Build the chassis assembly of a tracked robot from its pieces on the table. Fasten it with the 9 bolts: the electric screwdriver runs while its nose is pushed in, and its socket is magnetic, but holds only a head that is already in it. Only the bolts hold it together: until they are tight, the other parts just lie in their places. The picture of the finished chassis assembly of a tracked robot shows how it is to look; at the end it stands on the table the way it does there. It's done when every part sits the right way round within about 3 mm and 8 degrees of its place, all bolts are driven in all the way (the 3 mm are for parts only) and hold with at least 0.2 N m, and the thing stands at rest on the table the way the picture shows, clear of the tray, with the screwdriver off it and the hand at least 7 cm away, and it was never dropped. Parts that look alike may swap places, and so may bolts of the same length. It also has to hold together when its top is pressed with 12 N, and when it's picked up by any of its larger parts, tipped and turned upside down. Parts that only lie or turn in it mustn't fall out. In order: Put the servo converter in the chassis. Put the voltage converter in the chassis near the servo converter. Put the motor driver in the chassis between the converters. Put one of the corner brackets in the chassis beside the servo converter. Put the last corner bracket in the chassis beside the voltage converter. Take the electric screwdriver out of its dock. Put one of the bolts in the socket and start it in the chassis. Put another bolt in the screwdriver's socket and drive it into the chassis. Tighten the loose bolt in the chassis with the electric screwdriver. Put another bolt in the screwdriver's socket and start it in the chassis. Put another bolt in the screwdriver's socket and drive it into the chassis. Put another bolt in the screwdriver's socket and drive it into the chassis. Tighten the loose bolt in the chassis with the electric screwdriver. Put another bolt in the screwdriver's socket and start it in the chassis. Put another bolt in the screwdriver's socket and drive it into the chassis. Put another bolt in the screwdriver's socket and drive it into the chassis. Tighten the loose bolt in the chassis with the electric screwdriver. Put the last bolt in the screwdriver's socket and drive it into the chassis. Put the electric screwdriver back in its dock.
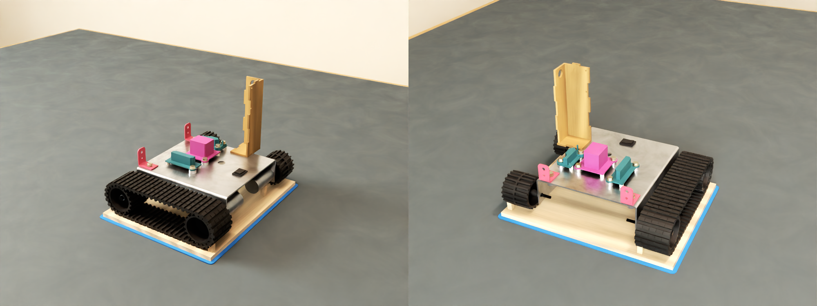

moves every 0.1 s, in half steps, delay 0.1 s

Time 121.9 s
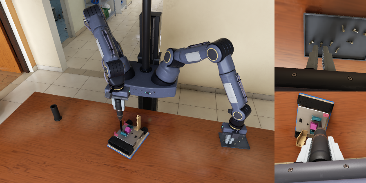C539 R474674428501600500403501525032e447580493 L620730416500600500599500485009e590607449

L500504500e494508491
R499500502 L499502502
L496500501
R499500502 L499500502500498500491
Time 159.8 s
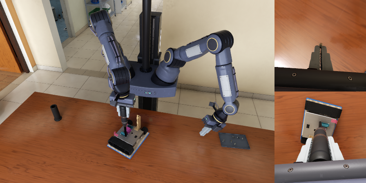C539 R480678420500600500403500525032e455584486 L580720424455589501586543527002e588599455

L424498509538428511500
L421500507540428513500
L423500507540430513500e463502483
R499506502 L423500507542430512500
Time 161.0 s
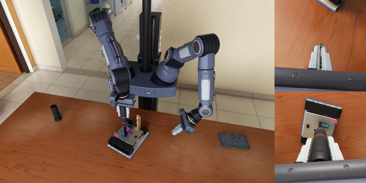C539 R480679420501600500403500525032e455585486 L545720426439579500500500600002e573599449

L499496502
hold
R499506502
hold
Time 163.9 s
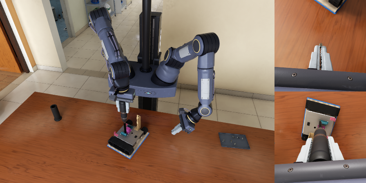C539 R479670422501600500403500525032e453581490 L545720426439579500500500600002e573599449

R475494533
R478498534
R482510527500500502500
R489520515
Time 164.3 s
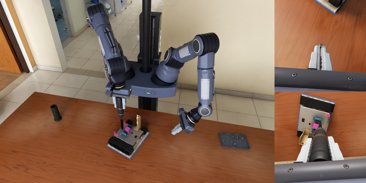C539 R475671428500600500403500525032e450579495 L545720426439579500500500600002e573599449

R495526505
R499522502
hold
R499500502
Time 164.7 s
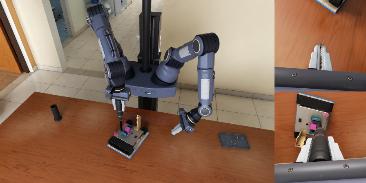C539 R474676428500600501403500525032e451580493 L545720426439579500500500600002e573599449

hold
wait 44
R500500502
hold
R500502502
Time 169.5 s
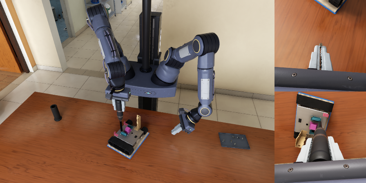C539 R474676428500600500403500525032e451580493 L545720426439579500500500600002e573599449

R500500500
hold
hold
R499498502
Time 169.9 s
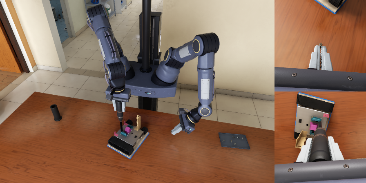C539 R474677428500600500403500525032e451580493 L545720426439579500500500600002e573599449

hold
hold
R500498502
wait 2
R499498502
hold
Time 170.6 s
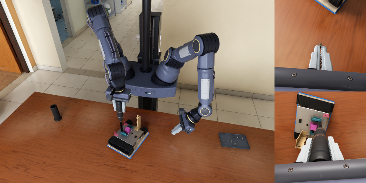C539 R475677428500600501403500525032e451580492 L545720426439579500500500600002e573599449

hold
hold
hold
hold
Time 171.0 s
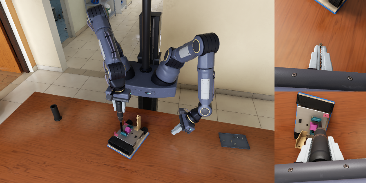C539 R474677428500600501403500525032e451580492 L545720426439579500500500600002e573599449

hold
hold
hold
hold
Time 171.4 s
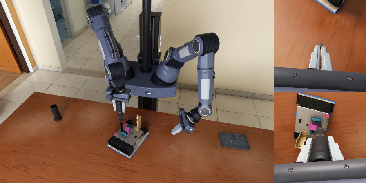C539 R474677428500600500403500525032e451580492 L545720426439579500500500600002e573599449

hold
R500498502
R500502502
R499506502
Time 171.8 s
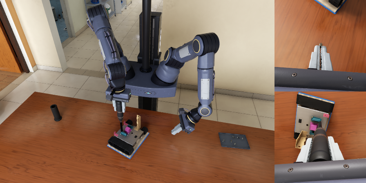C539 R475677428499600501403499525032e451580492 L545720426439579500500500600002e573599449

R499508502
R499508502
R499508502
hold
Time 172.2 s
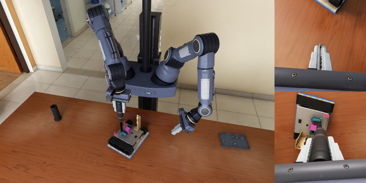C539 R475678428500600500403499525032e451580492 L545720426439579500500500600002e573599449

R499506502
hold
R499506502
hold
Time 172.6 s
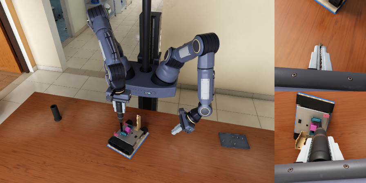C539 R475678428500600501403499525032e451581492 L545720426439579500500500600002e573599449

hold
hold
R499506504
hold
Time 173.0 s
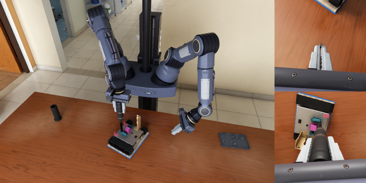C539 R475678428500600500403499525032e451581492 L545720426439579500500500600002e573599449

hold
R499506502
hold
hold
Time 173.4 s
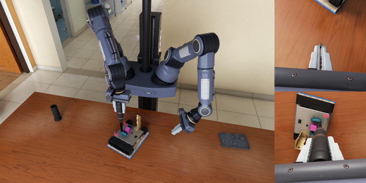C539 R475678428500600500403499525032e451581492 L545720426439579500500500600002e573599449

hold
hold
hold
hold
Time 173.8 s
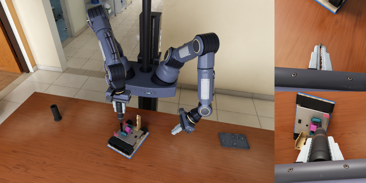C539 R475678428500600500403499525032e451581492 L545720426439579500500500600002e573599449

hold
hold
R499506502
hold
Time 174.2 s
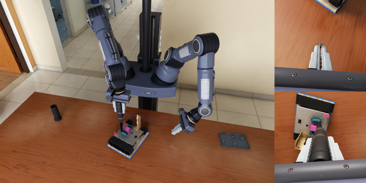C539 R475678428500600500403499525032e451581492 L545720426439579500500500600002e573599449

hold
hold
hold
hold
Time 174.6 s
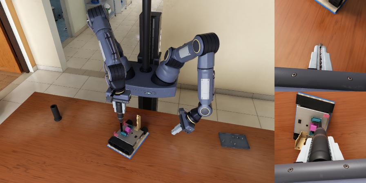C539 R475679428500600500403499525032e451581492 L545720426439579500500500600002e573599449

R499506502
hold
hold
hold
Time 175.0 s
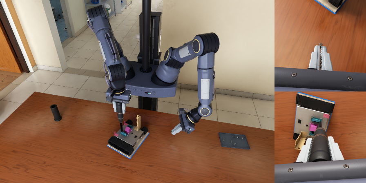C539 R475679428500600500403499525032e451581492 L545720426439579500500500600002e573599449

hold
hold
hold
hold
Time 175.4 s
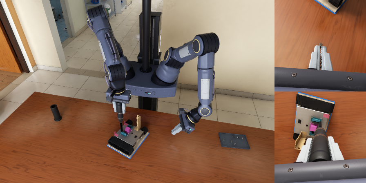C539 R475679428500600500403500525032e451581492 L545720426439579500500500600002e573599449

hold
R499506502
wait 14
R499504502
R499498502
R499486502
R499474504
R499462504
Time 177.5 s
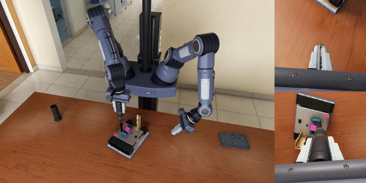C539 R474677428500600501403500525032e451580493 L545720426439579500500500600002e573599449

R501458504
R504460501500504498500
R512460499499510494500
R519452501500518490500
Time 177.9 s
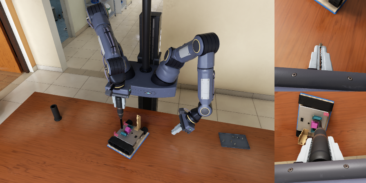C539 R476669428501600500404501529032e450578496 L545720426439579500500500600002e573599449

R529440501500526485500
R535432500502532483500
R543430500505536480500
R548440500505538480500
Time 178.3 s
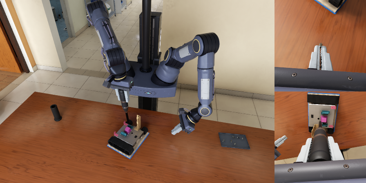C539 R483656427513599500413511549032e450576499 L545720426439579500500500600002e573599449

R558456500507538480500
R564476499507536480500
R572494499509536479500
R574512500509536479500
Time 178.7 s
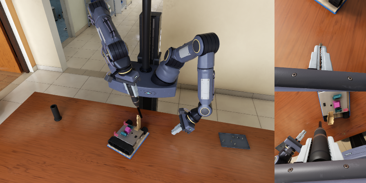C539 R496650427527596501432519571032e453577498 L545720426439579500500500600002e573599449

R570532499512536481500
R562550501514536480500
R556564500516536480500
R548572500514534480500
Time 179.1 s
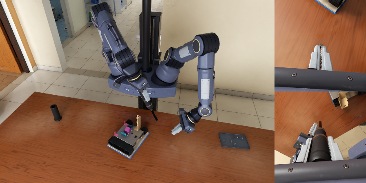C539 R510660426541591501455519587032e456579493 L545720426439579500500500600002e573599449

R539566500512528483500
R529552501509520487500
R519536501506512492500
R511522503503506495500
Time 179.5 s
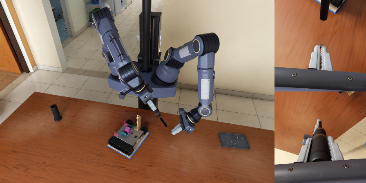C539 R517672426549587500471516594032e458583488 L545720426439579500500500600002e573599449

R507514502
R503508503
hold
hold
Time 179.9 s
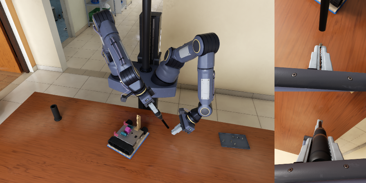C539 R518674426550587500472516595032e458584487 L545720426439579500500500600002e573599449

R499496502
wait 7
L496494501
L492488502
L486480503
L484476504
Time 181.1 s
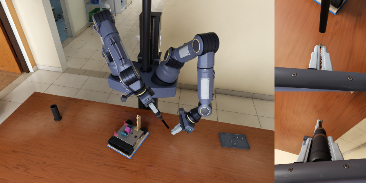C539 R518674426550587500472516595032e458584487 L544718426439579500500500600002e572597450

L486476501
L488480501
L492482502
L494484501
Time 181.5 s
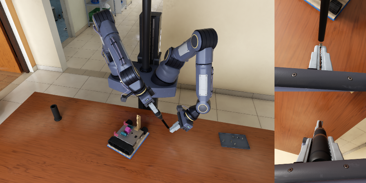C539 R518674426550587500472516595032e458584487 L541714426439579500500500600002e570594453

hold
L497494503
L497496503
hold
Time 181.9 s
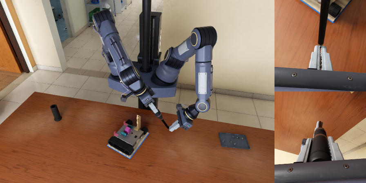C539 R518674426550587500472516595032e458584487 L541712426439579500500500600002e570593453

R499496502498496499500 L499496502
R499496502492486500500
R499498502484472500500
R499498504477460500500 L497496503
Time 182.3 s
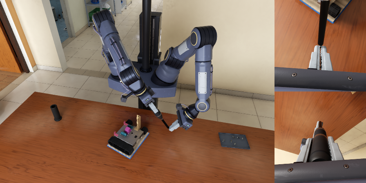C539 R518674426550587500466519592032e457584486 L541712426439579500500500600002e570593454

R499498504473452499500
R499498504471450499500 L496496501
R500500502469446500500
R500500502469446500500
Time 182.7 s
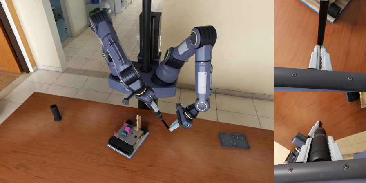C539 R518674426550587500438536570032e454585485 L540712426439580500500500600002e570592454

R499500504471446499500 L498496500
R499500504469446500500
R499500504471448499500 L497494503
R499498504473452500500 L497494503
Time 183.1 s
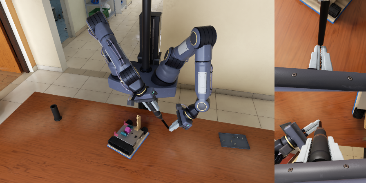C539 R518674426550587500418547532032e450587484 L540712426440580500500500600002e570592454

R500500502477458500500
R500500502482468500500
R500500502490482500500
R499500504496492499500
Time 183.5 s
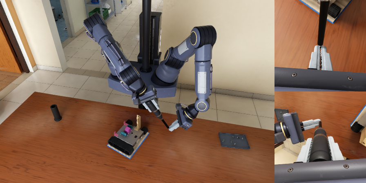C539 R518674426550587500413550501032e448588483 L540712426440580500500500600002e570592454

hold
hold
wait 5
R501500504502502500500
R500498502504508501500
